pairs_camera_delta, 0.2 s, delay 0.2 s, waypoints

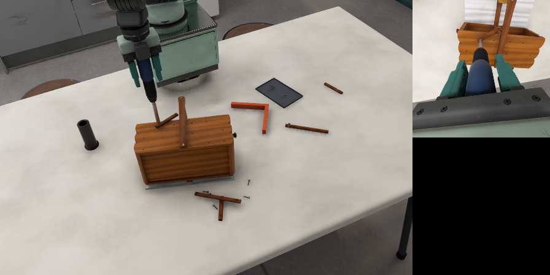R -152 -156 1025, 11 74 67, 94 -31 18, 48. Camera 920, -8 -71 -70

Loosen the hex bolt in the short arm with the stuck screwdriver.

position x=+0 y=+0 z=+0 rotation rx=-0.6 ry=-9.1 rz=-8.1
